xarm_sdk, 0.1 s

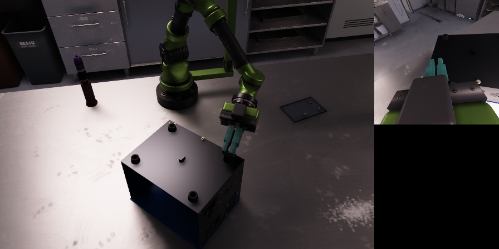R 508 90 975, 80 -46 -38, -50 -87 0, 8. Camera 1039 -63 1587, -72 7 -69, 13 99 -4
arm.set_servo_cartesian([508.1, 90.4, 974.5, -179.7, -67.8, -30.1])
arm.set_gripper_position(75)

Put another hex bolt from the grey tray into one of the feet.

arm.set_servo_cartesian([507.2, 90.8, 974.0, -179.9, -68.6, -29.8])
arm.set_gripper_position(0)
